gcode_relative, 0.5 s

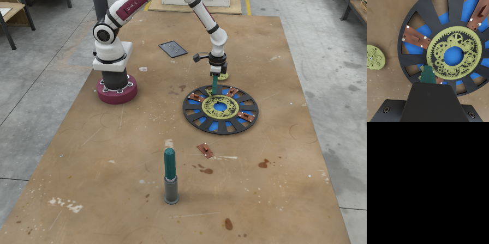R 418 9 795, 0 -1 -100, -11 -99 1, 0. Camera 385 -996 1563, -7 72 -69, 100 10 0

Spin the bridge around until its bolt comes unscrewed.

G91 G1 X-21.7 Y2.7 Z-0.1 A0.0 B0.0 C0.0 S0.4
